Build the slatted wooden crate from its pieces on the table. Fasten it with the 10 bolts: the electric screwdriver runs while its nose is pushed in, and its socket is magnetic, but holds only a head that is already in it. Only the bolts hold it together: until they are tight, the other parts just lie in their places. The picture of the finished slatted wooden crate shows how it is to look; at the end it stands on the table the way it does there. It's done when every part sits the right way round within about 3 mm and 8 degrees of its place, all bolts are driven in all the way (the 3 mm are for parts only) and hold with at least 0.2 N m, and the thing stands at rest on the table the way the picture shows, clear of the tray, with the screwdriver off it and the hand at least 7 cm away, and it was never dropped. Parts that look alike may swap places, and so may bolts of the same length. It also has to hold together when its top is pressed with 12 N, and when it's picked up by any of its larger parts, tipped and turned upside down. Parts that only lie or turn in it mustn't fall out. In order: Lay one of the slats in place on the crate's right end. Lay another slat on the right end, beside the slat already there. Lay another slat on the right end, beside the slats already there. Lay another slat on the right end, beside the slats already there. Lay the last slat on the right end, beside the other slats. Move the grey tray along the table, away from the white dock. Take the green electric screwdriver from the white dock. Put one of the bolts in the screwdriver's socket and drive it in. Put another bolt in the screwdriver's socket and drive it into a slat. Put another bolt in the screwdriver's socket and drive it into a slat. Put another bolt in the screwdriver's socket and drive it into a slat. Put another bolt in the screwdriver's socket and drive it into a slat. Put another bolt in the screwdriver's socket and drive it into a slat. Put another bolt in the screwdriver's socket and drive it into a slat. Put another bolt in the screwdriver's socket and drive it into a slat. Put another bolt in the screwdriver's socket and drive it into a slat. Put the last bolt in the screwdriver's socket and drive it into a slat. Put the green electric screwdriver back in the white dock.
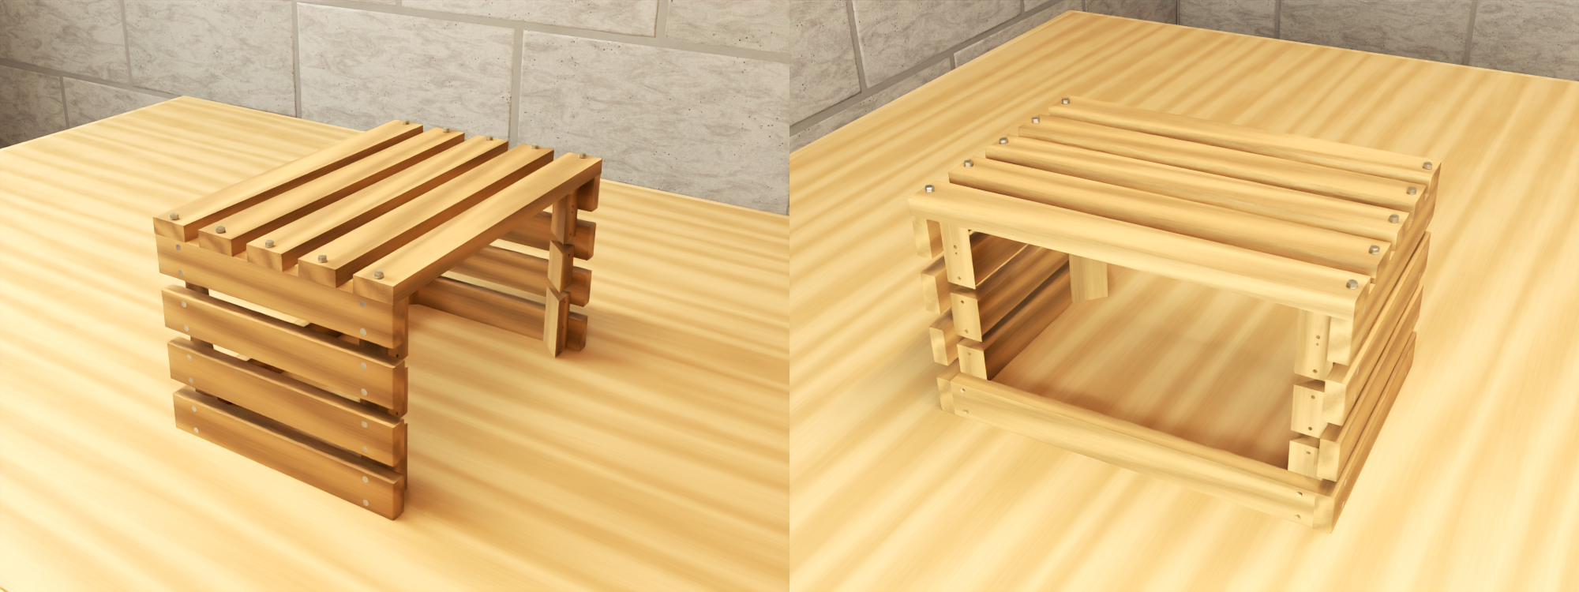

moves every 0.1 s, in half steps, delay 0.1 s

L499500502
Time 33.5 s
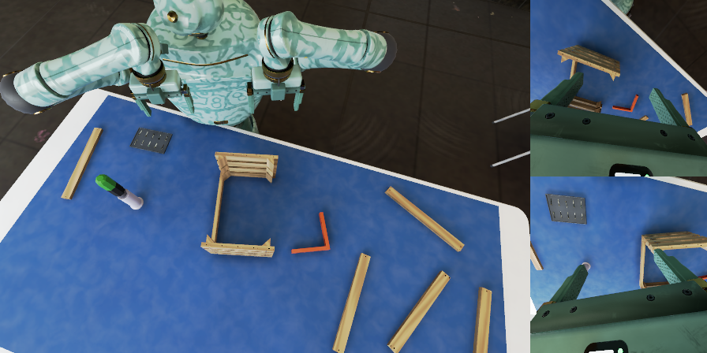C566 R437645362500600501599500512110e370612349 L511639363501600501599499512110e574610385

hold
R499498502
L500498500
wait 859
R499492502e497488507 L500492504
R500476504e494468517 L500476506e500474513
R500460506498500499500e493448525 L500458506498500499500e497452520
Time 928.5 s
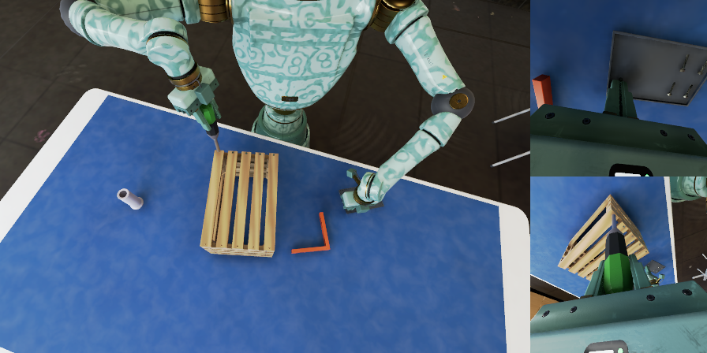C566 R471637348524596485552500586034e396599395 L586724320501600501599499516001e627628361

hold
R500510500
hold
R501510498
hold
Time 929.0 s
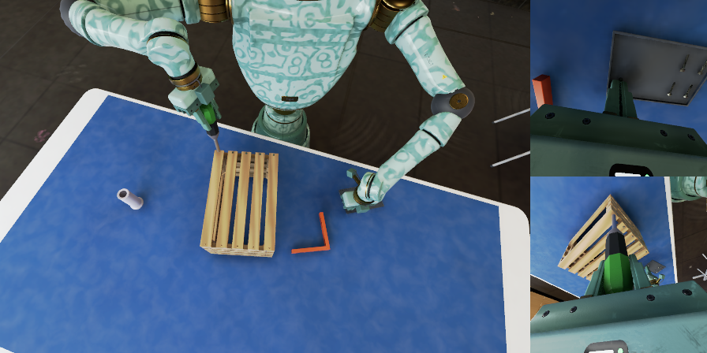C566 R471637348524596485552501586034e396599395 L586724320501600501599499516001e627628361

R501510498
hold
hold
R501510498
hold
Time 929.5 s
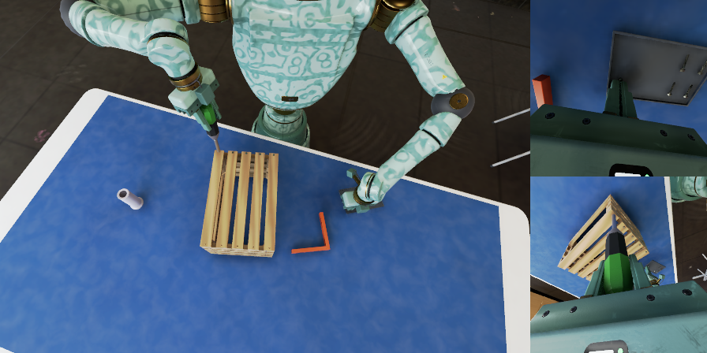C566 R471637348524596485552500586034e397599395 L586724320501600501599499516001e627628361

R500510500
hold
hold
R501510498
hold
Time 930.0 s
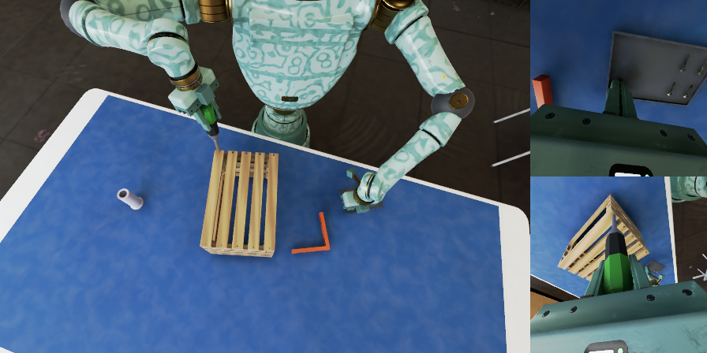C566 R471637348524596485552501586034e396599395 L586724320501600501599499516001e627628361

R501510498
hold
hold
R501510498
hold
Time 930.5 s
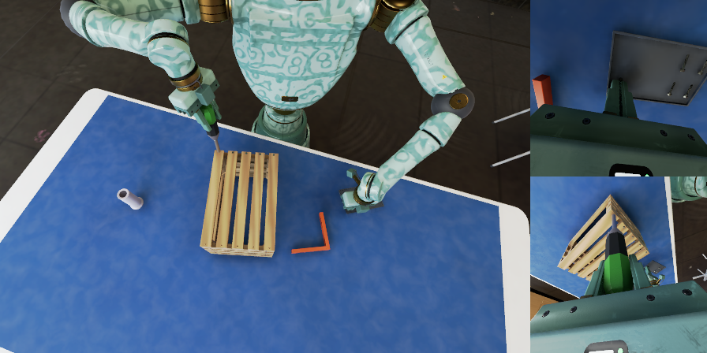C566 R471638348524596485552501586034e397599395 L586724320501600501599499516001e627628361

hold
R499510497
hold
R501510498
hold
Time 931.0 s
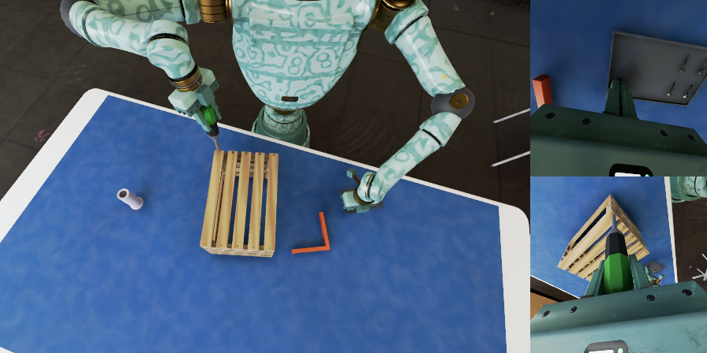C566 R471638347524596485552500586034e396599395 L586724320501600501599499516001e627628361

R501512498
hold
hold
hold
hold
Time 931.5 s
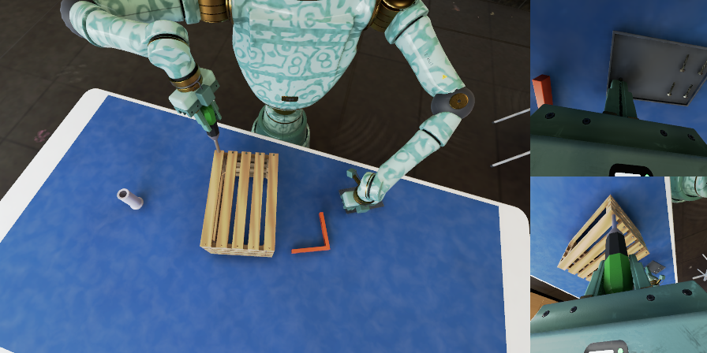C566 R471638347524596485552500586034e397599395 L586724320501600501599499516001e627628361

hold
hold
R500512500
hold
hold
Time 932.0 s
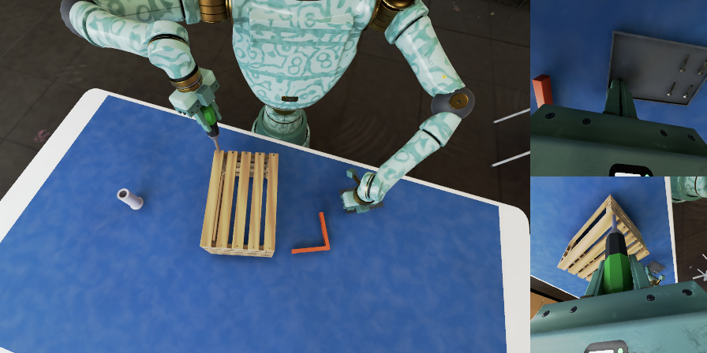C566 R471638348524596485552501586034e396599395 L586724320501600501599499516001e627628361

hold
hold
hold
hold
hold
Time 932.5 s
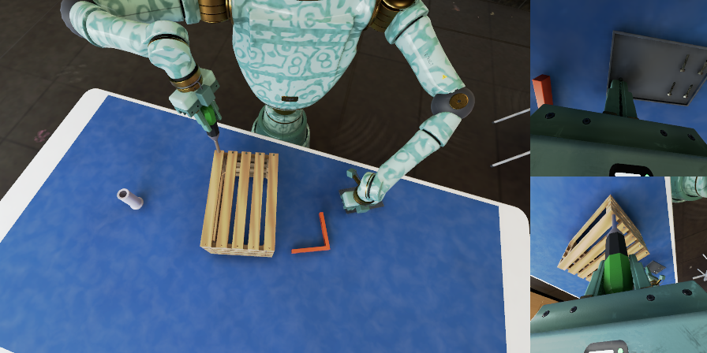C566 R471638348524596485551501586034e396599395 L586724320501600501599499516001e627628361

hold
hold
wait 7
R501506498
R501500498
R501490498
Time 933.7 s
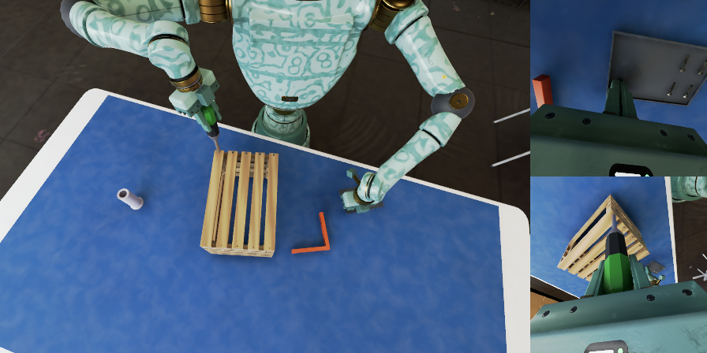C566 R471638348524596485552501586034e396599395 L586724320501600501599499516001e627628361

R500476500
R500464500
R500460500
R502470501
R502482501
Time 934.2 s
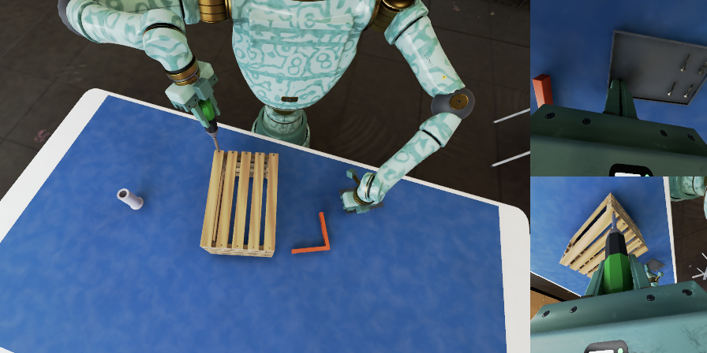C566 R471632347524596485552501586034e397597395 L586724320501600501599499516001e627628361

hold
hold
R499498502
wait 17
L499496502502496501500
L500490504506490502500
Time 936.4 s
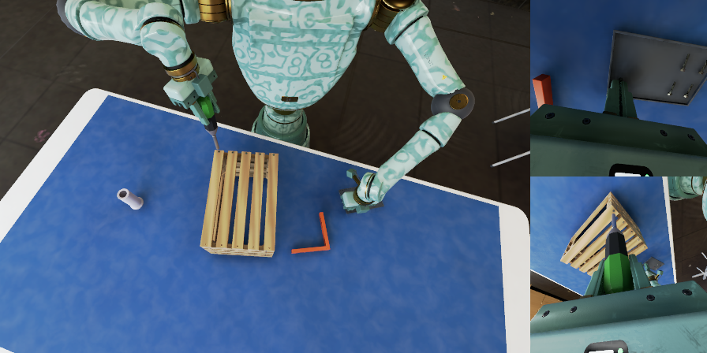C566 R471630347524596484552501586034e397596394 L586724320501600501599499516001e627627361

L502480507509480503500
L501474509512472502500
L500470511514470503500
L500468511515468506500
L498468510516468508500
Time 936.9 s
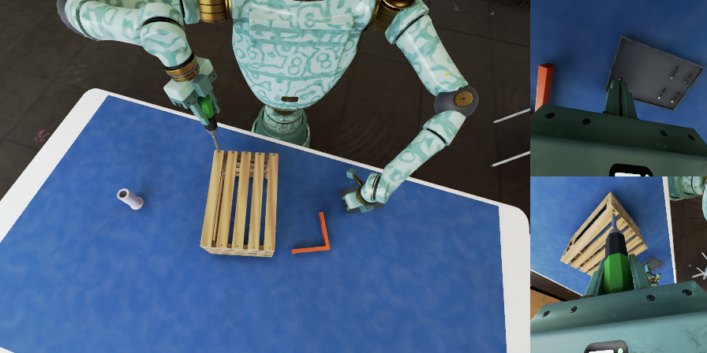C566 R471630347524596484552501586034e397596394 L585718322497599511593499537001e629625361

L498468510516468508500
L498468510514468507500
L498468512514466509500
L496468511513466511500
L497468509513468511500
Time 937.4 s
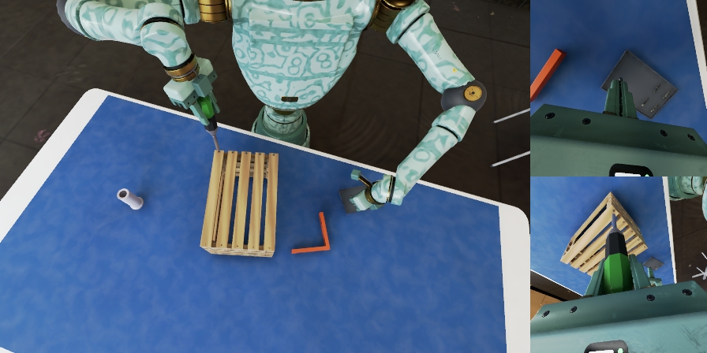C566 R471630347524596484552501586034e397596394 L584709324484596521577499564001e633623364

L495468507511468511500
L497468507510468512500
L495468507510468514500
L495468507510468514500
L497466507510466514500
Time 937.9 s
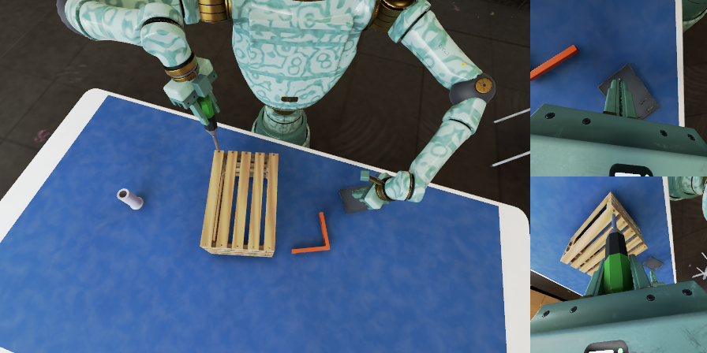C566 R471630347524596484552501586034e397596394 L583701325466591523555499584001e640622368

L498466506507466515500
L498466506507468515500
L496468505507468515500
L496468505504468517500
L496466505503468516500
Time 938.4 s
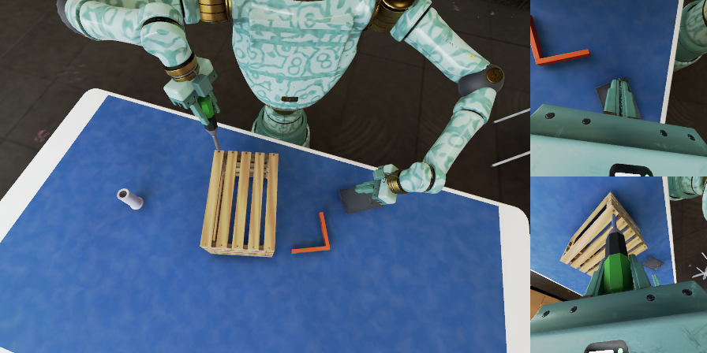C566 R471630347524596484552501586034e397596395 L582692326450585517529498596001e646621375

L499466504503468516500
L497466501502468518500
L497466501500468517500
L497466501500468517500
L499474504500474513500
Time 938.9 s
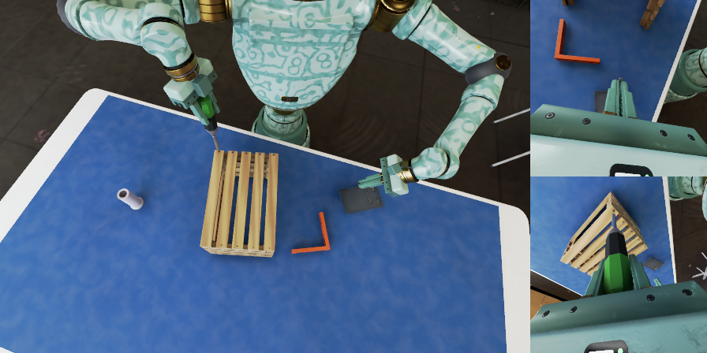C566 R471630347524596485552501586034e397596394 L581682326434575499497498600001e655620387

L499482502498482510500
L497490501
L500496500
L500498500500500500500
hold
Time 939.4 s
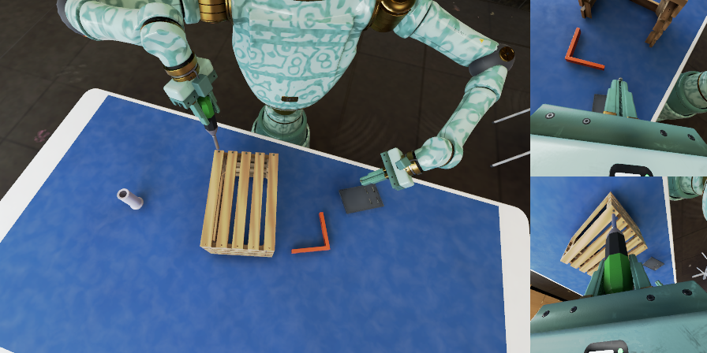C566 R471630347524596484552501586034e397596394 L581679326430571491486498599001e657620390

hold
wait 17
R504498501500502500500
R511498498503506499500
R525498490507512498500
R540500483511520498500
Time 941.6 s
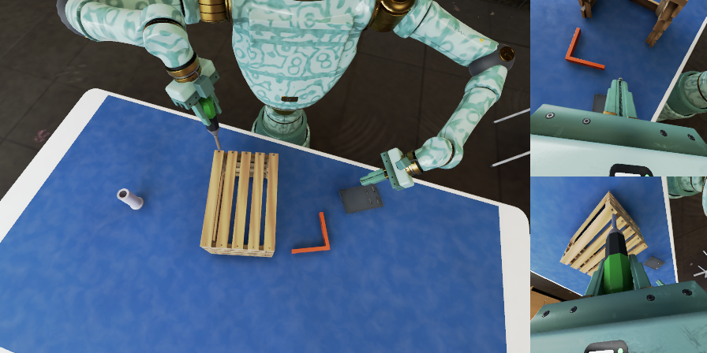C566 R472630347524596485554499584034e398596393 L581679326430571491486498599001e657620390

R555502478514528497500
R562504476515530495500
R567502476515532493500
R567502476515534493500
R567500476516534491500
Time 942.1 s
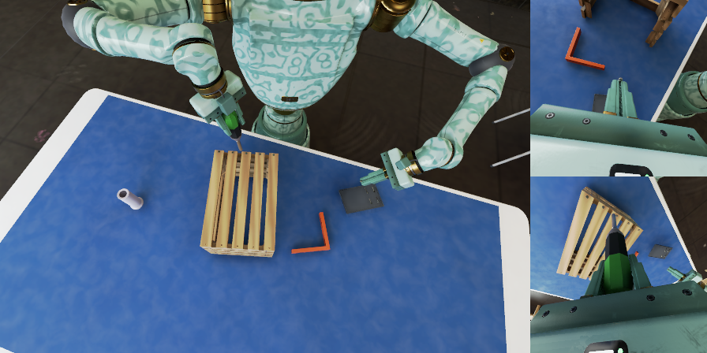C566 R488632340525596492574486566034e408592379 L581679326430571491486498599001e657620390

R569502476514532490500
R569502476512532490500
R567502476513532488500
R565500475513532488500
R565500475511532487500
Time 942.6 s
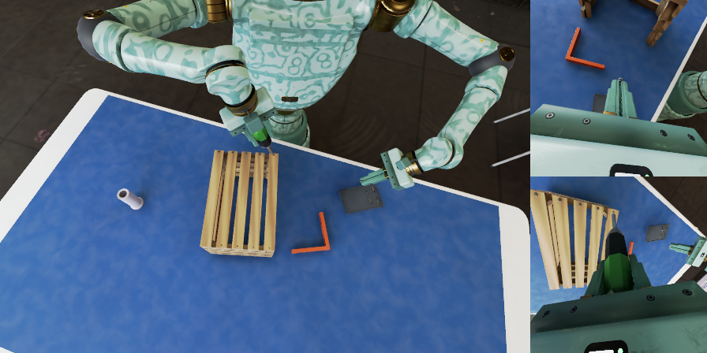C566 R507634332533594497589470535034e423590365 L581679326430571491486498599001e657620390

R562502476511530487500
R560502477509530486500
R560502476507530486500
R558500477507528486500
R558500477507528486500
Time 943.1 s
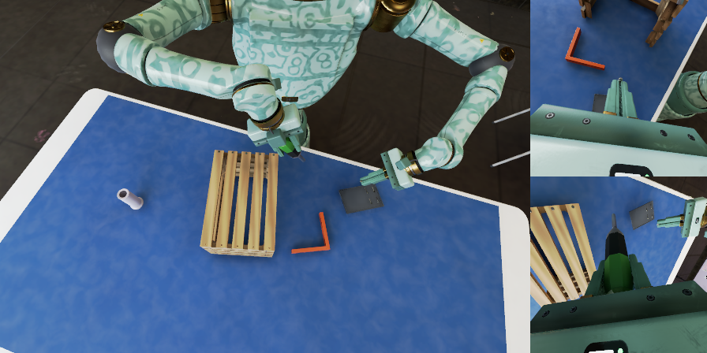C566 R523636326542590494591458506034e434591359 L581679326430571491486498599001e657620390

R556500476507528486500
R555500478506528485500
R553498477504526484500
R551498476503524486500
R551500478503524486500
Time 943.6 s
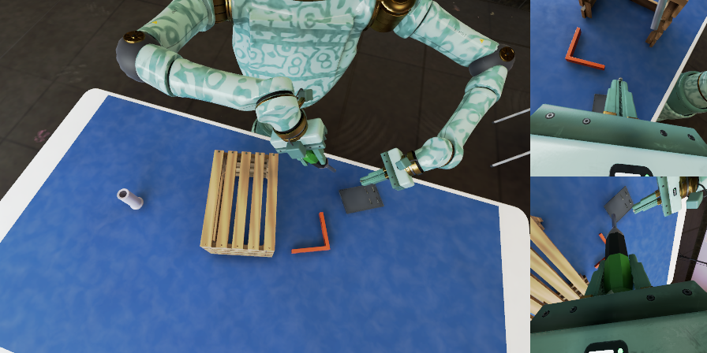C566 R538637319551585487583448482034e444592355 L581679326430571491486498599001e657620390

R547504483502520488500
R540510489502514490500
R532514495500510494500
R522512499
R510508502
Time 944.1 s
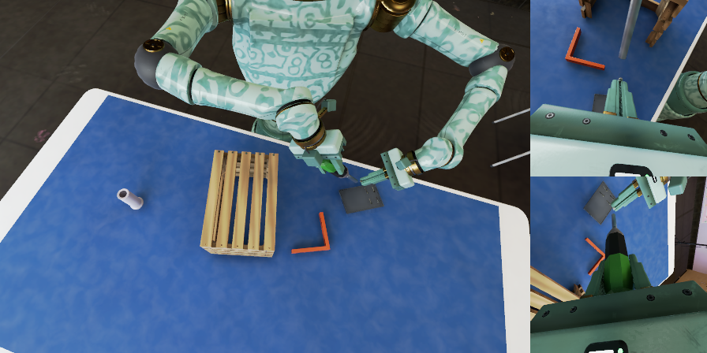C566 R548641316554582481577443471034e451594352 L581679326430571491486498599001e657620390

R503502503501500498500
hold
hold
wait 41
R502498505
R506502507
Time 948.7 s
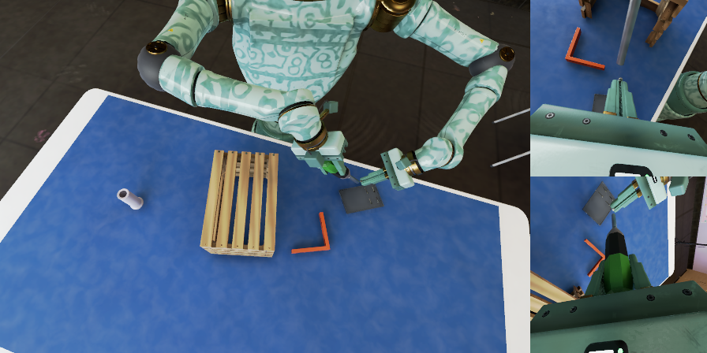C566 R548642316554582481577443471034e452594352 L581679326430571491486498599001e657620390

R510504508
R509504510
R509504510
R509504510
R509504505 L501498503
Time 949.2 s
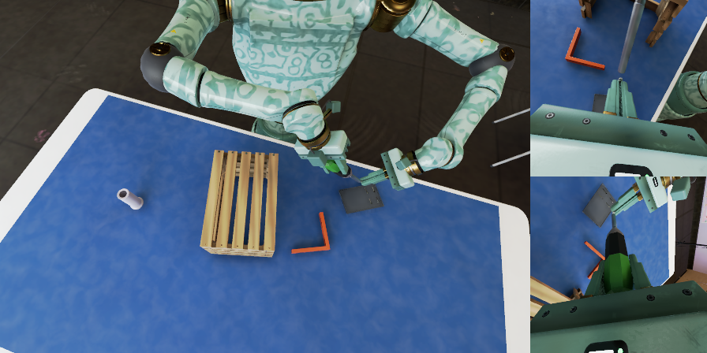C566 R551644318554582481577443471034e453595352 L581679326430571491486498599001e657620390

R506506500
R503502499 L499498502
R501496503e502492501
R502494507
R503494510
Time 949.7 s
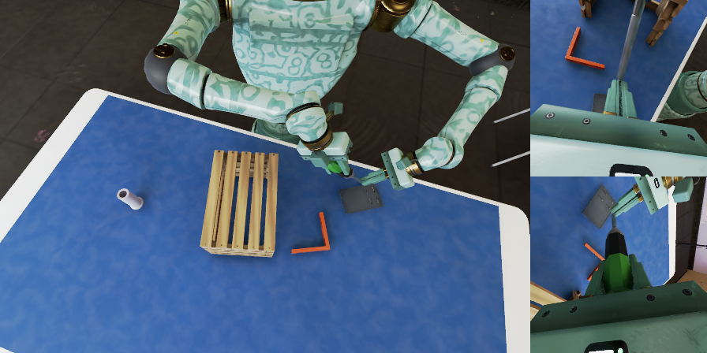C566 R552645318554582481577443471034e455594352 L581679326430571491486498599001e657620391

R502496507
R497500501
R496502499
R495502496
hold
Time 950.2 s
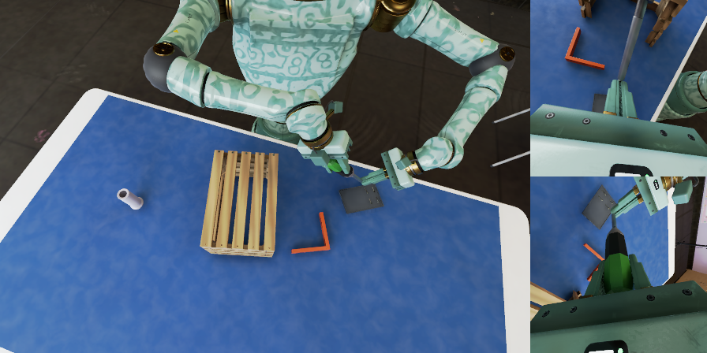C566 R552645318555582482576442471034e454595352 L581679326430571491486498599001e657620390

R502496501
R505494504
R507492505
R503494503
R497498503
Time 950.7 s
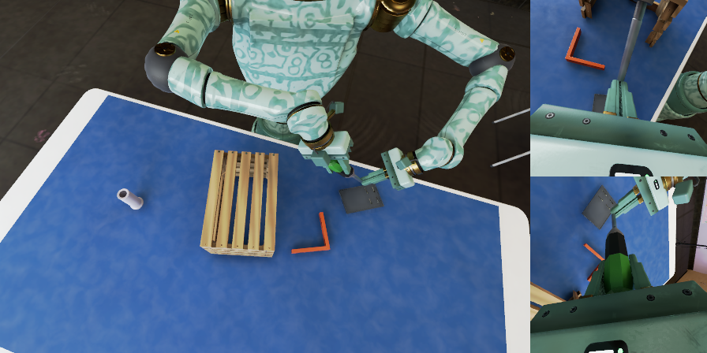C566 R553645319554582481577443471034e455594351 L581679326430571491485498599001e657620391

R494502504500500496500
R492502504
hold
R502496501
R504494500501498503500
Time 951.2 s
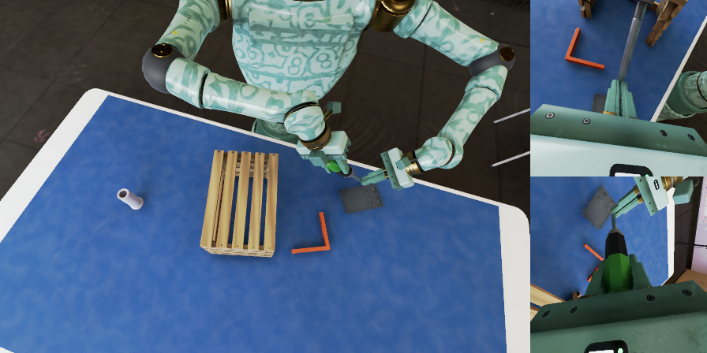C566 R552646319555581481576441471034e454595352 L581679326430571491486498599001e657620390

hold
hold
hold
hold
hold
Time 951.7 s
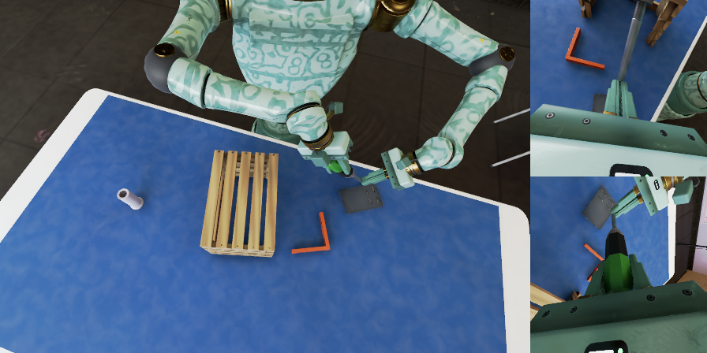C566 R553645318555582482577442472034e455595351 L581679326430571491486498599001e657620390

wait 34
L499500502500500500515
L499500502500500500507
hold
hold
hold
hold
hold
hold
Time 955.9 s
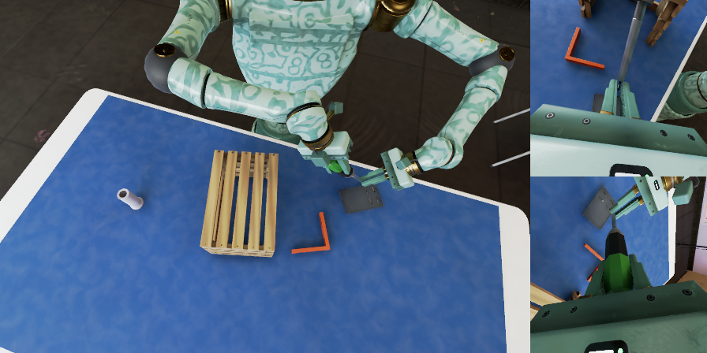C566 R553645318554582482577443472034e455595351 L581679326430571491486498599007e657620390

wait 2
L502496501
R497494501 L506492502
R494490500 L512488502500498500500
R486482497 L516488504501492498500
R479478494499500502500 L519492505502488494500
R471476485498496506500 L519504505502480490500
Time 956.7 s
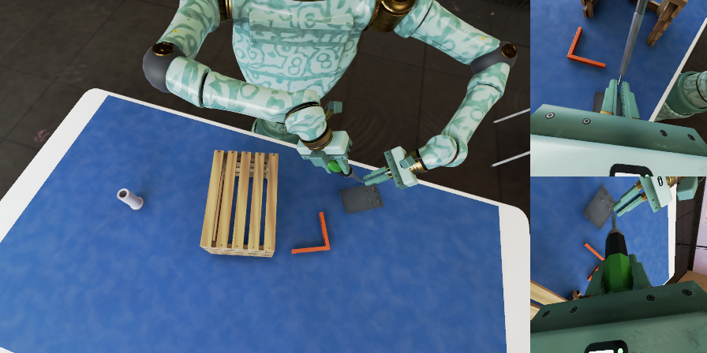C566 R551644318555582482577443472034e454594352 L583677326431571490483498599007e658619392

R468476477497492509500 L516516504502474488500
R466480466497490514500 L514522503505468487500
R464482459496488516500 L514524503506466485500
R464484459496488516500 L516526504506466485500
R464482459494488517500 L513526505507466486500
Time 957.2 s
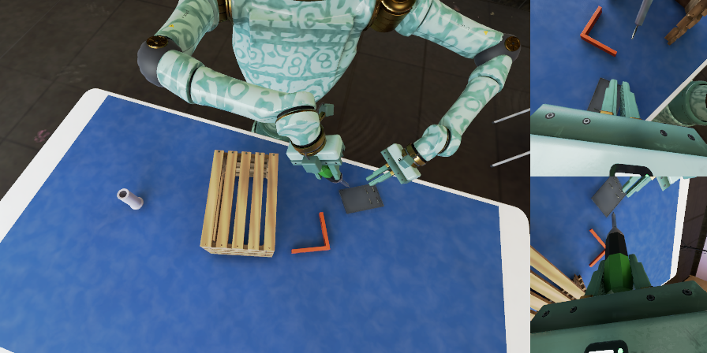C566 R541638309545588485586452480034e453591352 L588682326445580475456498590007e660617397

R464482459494488517500 L513526505509466486500
R463482456494488517500 L513526505509466488500
R463484456492486516500 L514526507509466488500
R463482456492486516500 L514524507511466487500
R461482456492488516500 L514524507513466488500
